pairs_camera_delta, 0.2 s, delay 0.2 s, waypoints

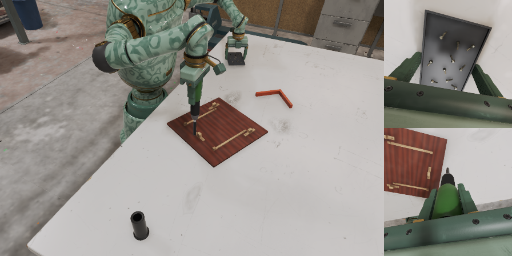R 10 -98 860, -1 74 68, -44 60 -66, 37. L 256 -418 1596, -1 73 68, 100 -1 3, 96. Base. Camera 792, 0 -74 -68

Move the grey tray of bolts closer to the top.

R: position x=-1 y=-1 z=-1 rotation rx=-0.1 ry=+0.0 rz=-0.4 grip=-36 | L: position x=-4 y=-12 z=-23 rotation rx=-0.2 ry=+0.1 rz=-0.1 grip=-10 | base forward=+0 left=+0 turn_left=+0.0
